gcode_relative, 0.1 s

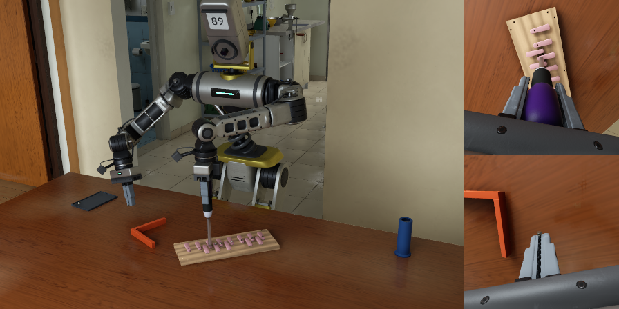R 458 -199 67, 18 28 -95, -16 -94 -30, 2. L 542 156 184, 0 0 -100, -96 -27 0, 34. Base. Camera 1817 891 829, -84 -43 -33, -45 89 -2

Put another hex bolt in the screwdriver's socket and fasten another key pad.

T1 G91 G1 X8.9 Y21.3 Z1.2 A0.0 B-2.6 C5.2 S3.7
T2 G91 G1 X0.0 Y0.0 Z0.0 A0.0 B0.0 C0.0 S23.9
